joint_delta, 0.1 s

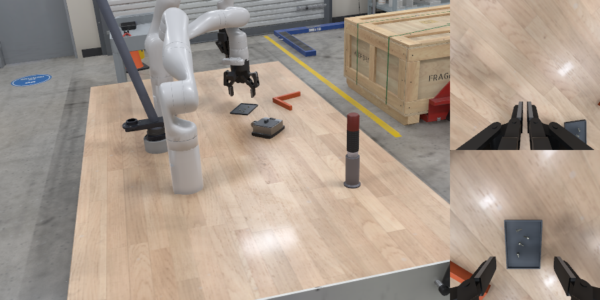R joints 84 72 71 53 -65 86 -161, 367 253 70, 0 0 -100, -80 59 0, 85. L joints -8 23 32 114 -16 48 5, 381 530 153, 0 0 -100, 70 -72 0, 6. Camera -45 -1741 753, 14 90 -41, 98 -20 -9

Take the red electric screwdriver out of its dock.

R497496500495505506498500 L501501500498501503498502
